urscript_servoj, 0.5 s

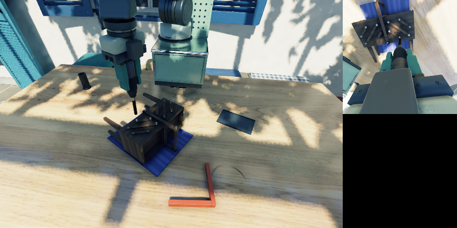R joints 21 26 16 108 -10 47 -61, 444 -100 274, 0 0 -100, 87 -49 0, 32. Camera 816 61 502, -74 -9 -66, -14 99 1
servoj([0.3743, 0.4564, 0.2785, 1.8933, -0.1709, 0.8153, -1.0643])
rq_move(167)

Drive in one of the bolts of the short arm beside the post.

servoj([0.3713, 0.4811, 0.2702, 1.9143, -0.1823, 0.7705, -1.0580])
rq_move(194)
